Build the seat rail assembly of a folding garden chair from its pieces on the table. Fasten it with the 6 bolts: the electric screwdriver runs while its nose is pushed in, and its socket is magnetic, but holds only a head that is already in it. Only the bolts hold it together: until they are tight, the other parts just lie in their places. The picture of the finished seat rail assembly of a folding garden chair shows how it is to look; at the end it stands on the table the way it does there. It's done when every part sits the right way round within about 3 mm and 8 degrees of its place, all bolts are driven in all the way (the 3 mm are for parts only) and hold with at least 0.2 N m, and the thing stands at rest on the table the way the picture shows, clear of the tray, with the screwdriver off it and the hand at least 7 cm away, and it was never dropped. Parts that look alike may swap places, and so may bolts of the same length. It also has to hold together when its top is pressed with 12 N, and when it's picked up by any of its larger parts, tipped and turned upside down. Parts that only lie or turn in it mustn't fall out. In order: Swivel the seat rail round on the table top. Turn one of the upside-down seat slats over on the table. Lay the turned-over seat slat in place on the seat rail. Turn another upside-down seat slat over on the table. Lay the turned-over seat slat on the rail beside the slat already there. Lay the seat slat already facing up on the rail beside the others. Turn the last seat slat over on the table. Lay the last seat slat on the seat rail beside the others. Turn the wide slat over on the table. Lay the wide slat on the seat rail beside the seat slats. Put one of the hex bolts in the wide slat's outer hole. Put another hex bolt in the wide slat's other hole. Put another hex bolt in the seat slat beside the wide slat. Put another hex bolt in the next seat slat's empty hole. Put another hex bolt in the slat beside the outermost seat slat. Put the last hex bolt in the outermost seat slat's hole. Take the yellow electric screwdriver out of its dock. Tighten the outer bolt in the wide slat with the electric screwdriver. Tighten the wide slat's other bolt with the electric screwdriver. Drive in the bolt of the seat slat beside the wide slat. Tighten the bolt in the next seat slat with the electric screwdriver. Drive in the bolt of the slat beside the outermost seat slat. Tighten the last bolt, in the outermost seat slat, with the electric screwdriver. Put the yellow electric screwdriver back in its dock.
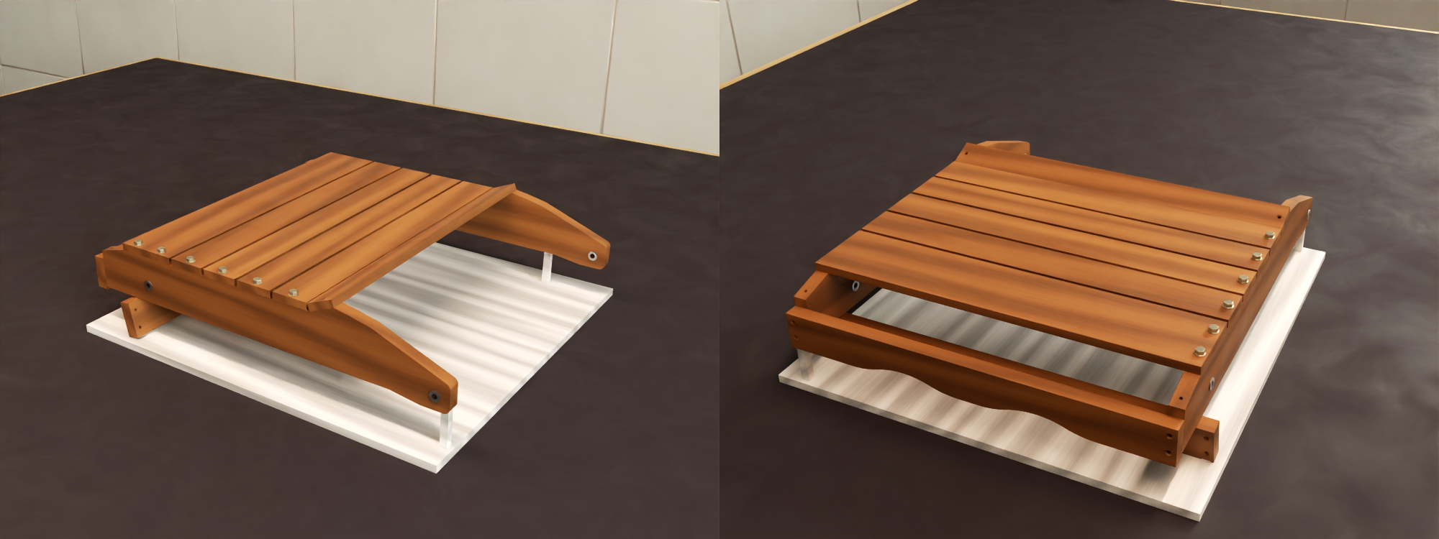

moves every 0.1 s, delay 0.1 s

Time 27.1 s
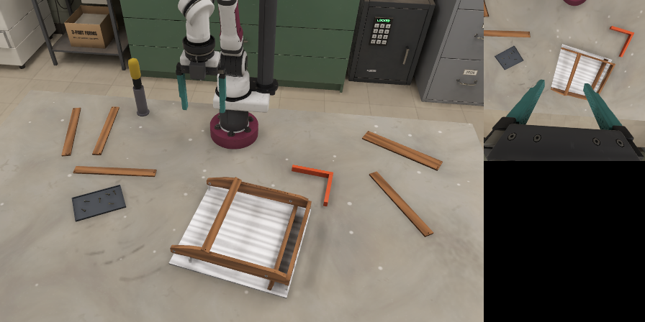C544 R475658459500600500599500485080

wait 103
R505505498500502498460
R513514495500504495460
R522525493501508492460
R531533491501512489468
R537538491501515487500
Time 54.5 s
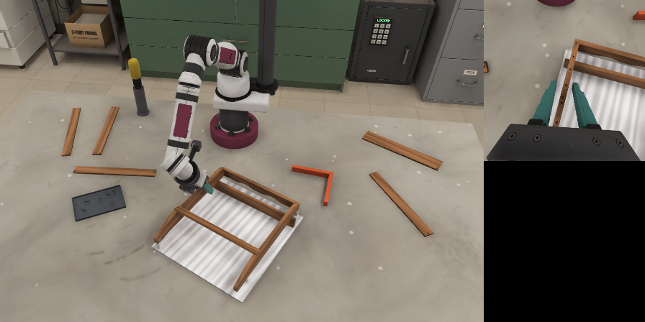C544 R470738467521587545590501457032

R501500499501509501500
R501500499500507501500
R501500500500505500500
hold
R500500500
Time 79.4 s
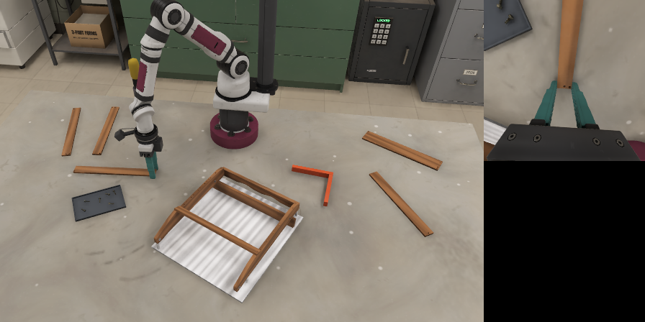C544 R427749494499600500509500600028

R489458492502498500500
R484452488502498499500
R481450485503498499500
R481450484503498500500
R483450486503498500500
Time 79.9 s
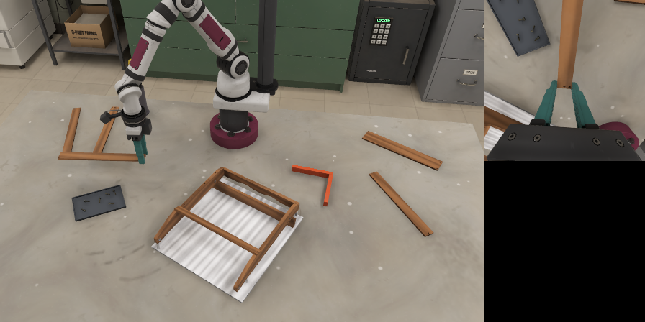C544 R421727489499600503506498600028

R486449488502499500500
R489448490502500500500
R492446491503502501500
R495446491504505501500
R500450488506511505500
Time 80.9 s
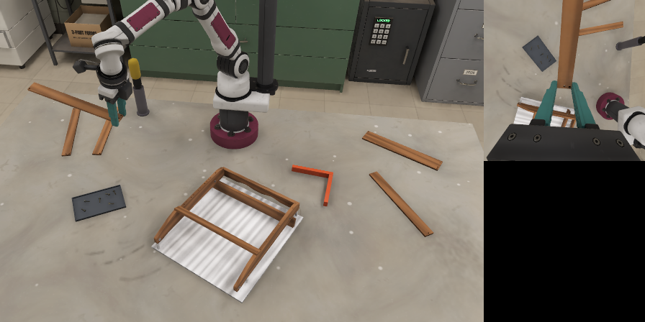C544 R417679473483596524540485590028

R509497466499521527500
R511498464495519529500
R514498462491516529500
R517498460488513529500
R520497459484510528500
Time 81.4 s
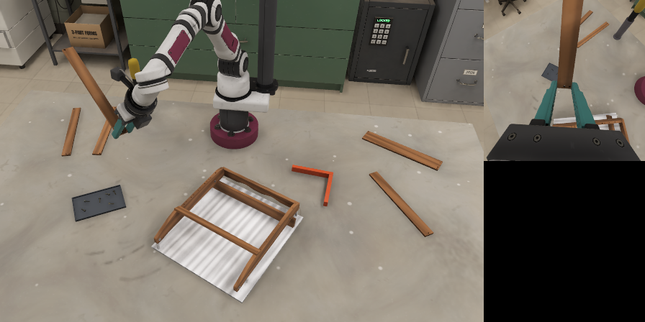C544 R423676455449580533572518568028

R523496458481508527500
R527495458478506526500
R532494457476504524500
R535493459474501522500
R538493461473499519500
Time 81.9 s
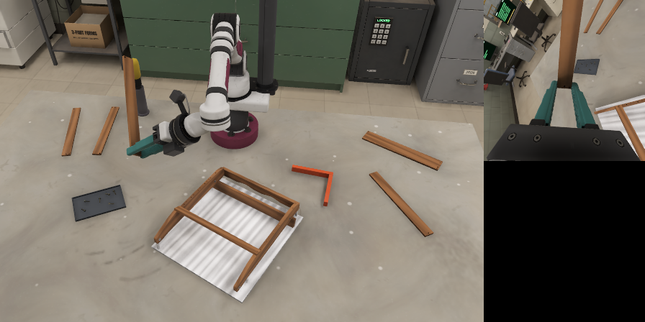C544 R438673434420557518559570540028

R541493463472497516500
R544492465471496514500
R546493468471494512500
R547493471472492510500
R549492473472491508500
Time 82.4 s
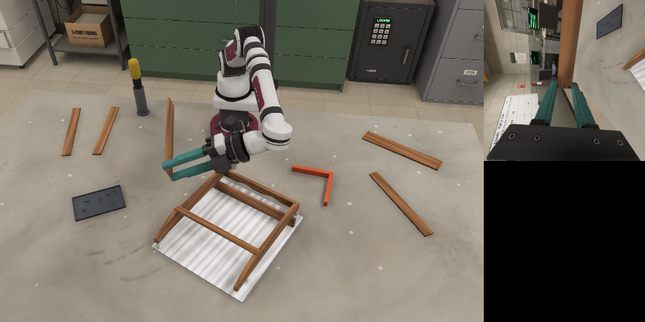C544 R462670416406533490534594497028

R551492475472490505500
R553492478473489503500
R553493481474489502500
R554494484474488501500
R555494487475486499500
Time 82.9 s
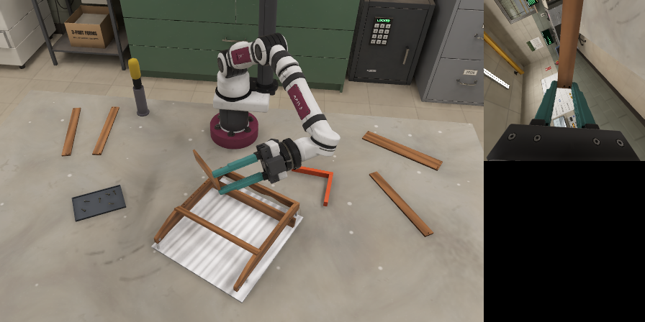C544 R489666406409513461531584456028

R556494489476485498500
R556494492477485497500
R556495495478485496500
R556495498478484494500
R556497501479483493500
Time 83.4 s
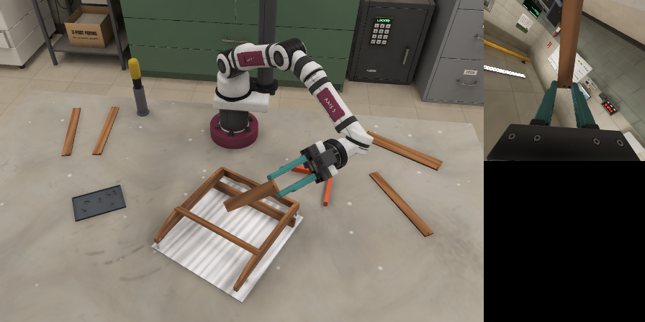C544 R519664402422495438549556434028

R555500505480483493500
R554505510482483492500
R552510514483483491500
R546518520484484491500
R536527525486486492500
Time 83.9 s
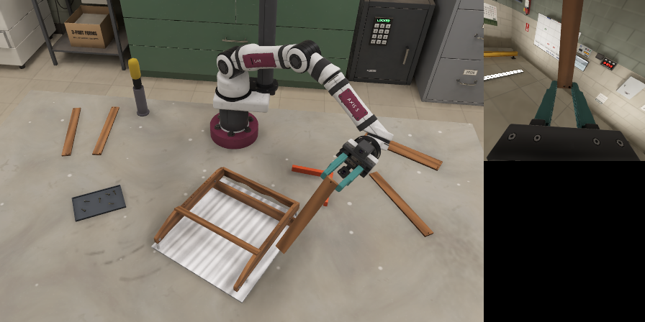C544 R548666406442480421576522439028

R523535530489488493500
R510540533492491493500
R505539536494494495500
R507535538496497496500
R512530541498499498500
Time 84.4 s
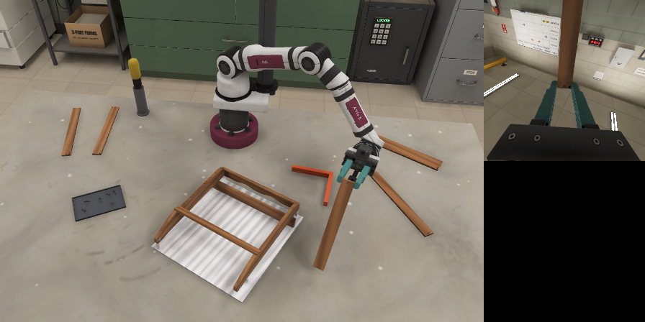C544 R559684423457471415589501455028

R517526543
R519525543504501498500
R519528541511502494500
R518528536518502491500
R515526530525501488500
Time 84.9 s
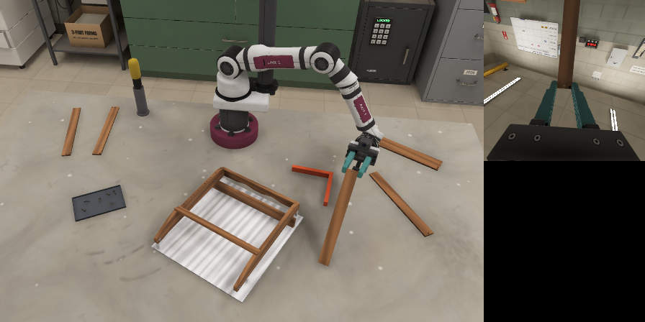C544 R569698445457476413590497456029

R512526527530501485500
R512528526532501483500
R512530525533501483500
R512531524533500483500
R512532523533500483500
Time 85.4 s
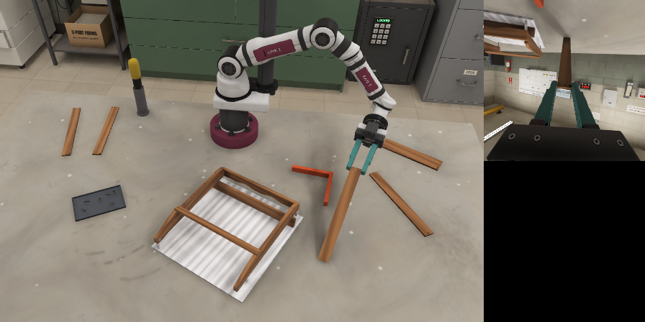C544 R576711460457531416589498454029

R512533521533500482500
R510534518533500482500
R508535517533500483500
R506536516533500484500
R505536514532500484500
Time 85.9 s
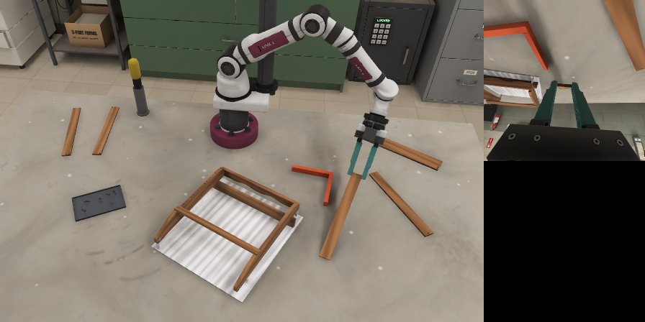C544 R581728471474582449588499453029

R505534511530501484500
R505533508527501484500
R504529504521500487500
R503523502512500492500
R501516501506500496500
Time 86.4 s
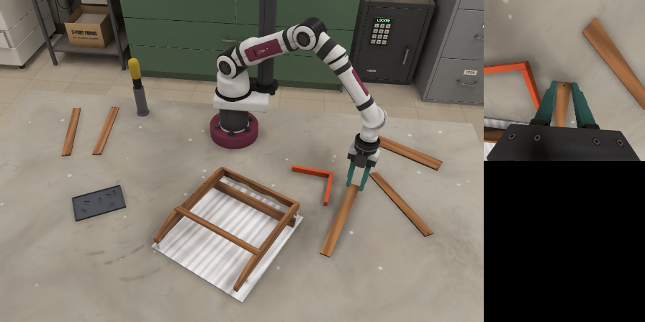C544 R584745476498600495588500452029

hold
hold
R499500500
hold
hold
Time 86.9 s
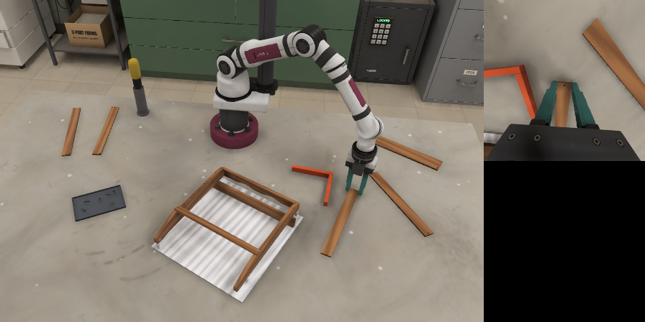C544 R584749476501600500588499452028

hold
R500500500500500500520
hold
hold
hold
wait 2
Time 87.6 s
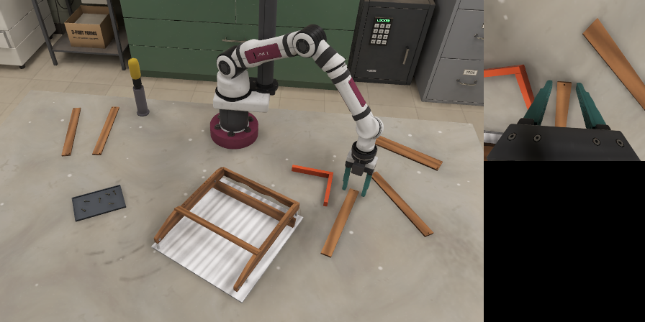C544 R584749476501600500588499452048

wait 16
R498499496500500500503
R493496487
R486495475500500500497
R480497463
R478499460
R482500466
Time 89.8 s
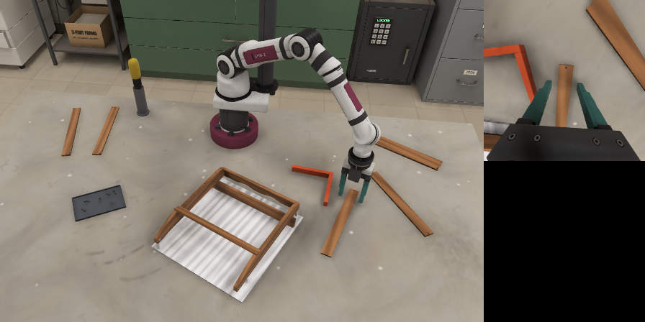C544 R579748466501600501588499452047

R487501477499499501500
R494500489
hold
hold
hold
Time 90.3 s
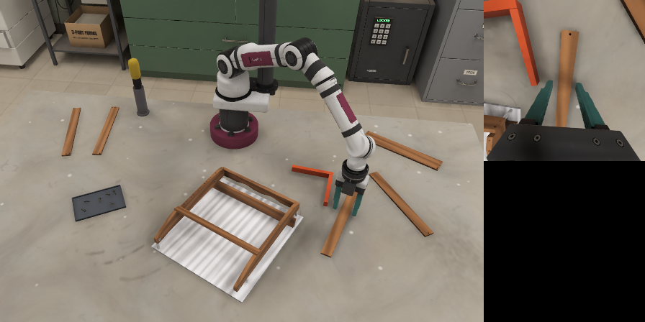C544 R573748455501600500588499452046

hold
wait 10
R500501500
R500502500
R500503500
R501504500
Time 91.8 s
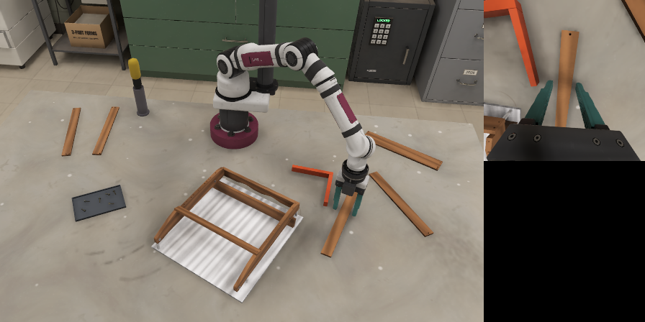C544 R573748456501600500588499452046

R501504500
R500503500
R500502499
R500502499
R500502500
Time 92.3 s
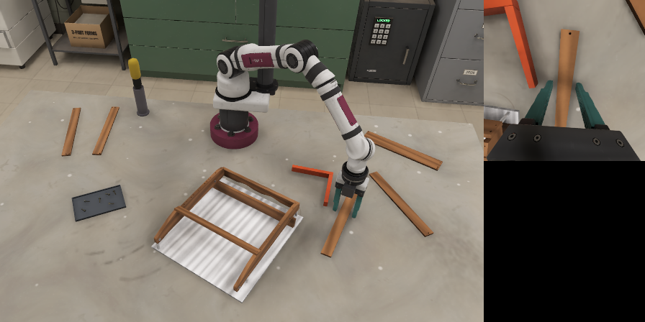C544 R574750455501600500588500452046

R500503500
R500500500
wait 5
R500500500500500500460
R500500500500500500460
R500500500500500500460
R500500500500500500465
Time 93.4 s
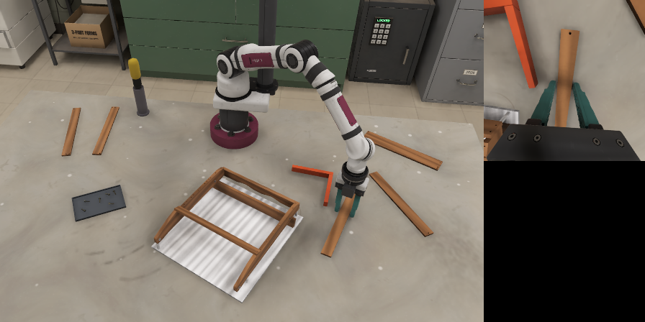C544 R574750455501600500588500452029

hold
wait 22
R500492500
R499480500
R491470496499497500500
R480466491499492501500
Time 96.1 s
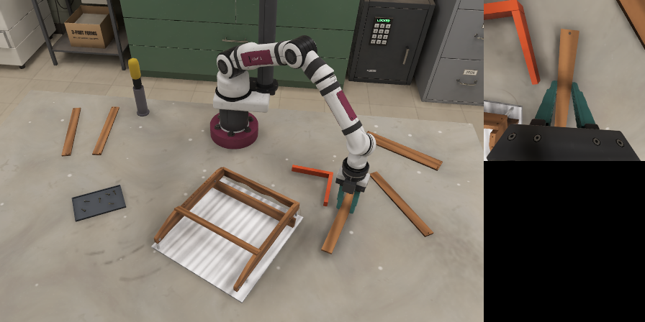C544 R573744455501600500588499453028

R469467487498488501500
R461470487497485502500
R456473488497483502500
R453474490497482503500
R452476492497481504500
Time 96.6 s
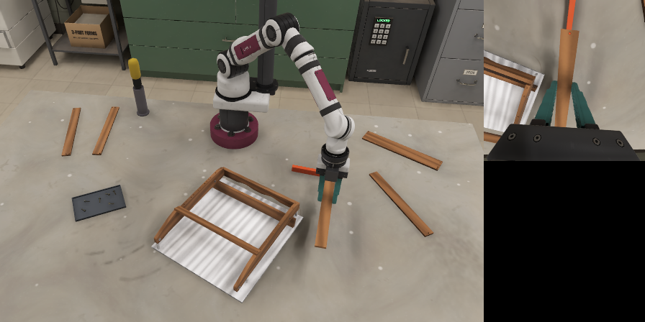C544 R554728449501600495597497477028

R451478495497481505500
R449480496497480505500
R447483496497479506500
R446486495497478507500
R446490494497477507500
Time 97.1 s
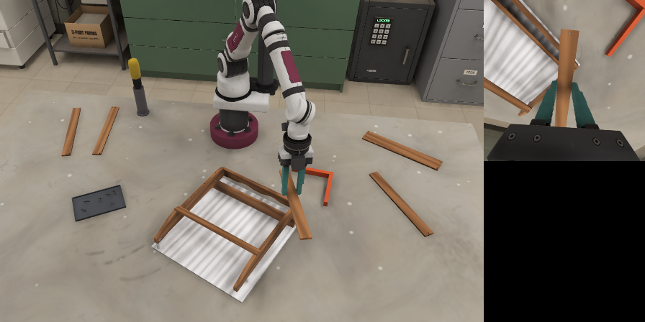C544 R528717445498599488599504513028

R446494492498476508500
R446497490498476509500
R446501488498476510500
R447505486499476510500
R447508486500476510500
